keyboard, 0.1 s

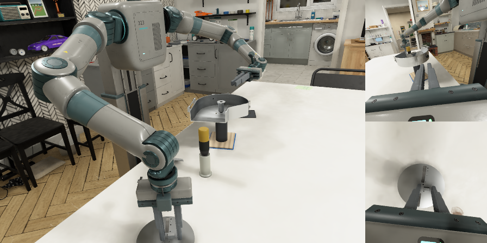R -72 538 466, 0 100 0, 100 0 0, 34. L 237 362 1214, -68 15 -72, -73 0 68, 10. Base. Camera 563, -3 42 91, 100 8 0

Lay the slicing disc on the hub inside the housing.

R> x34
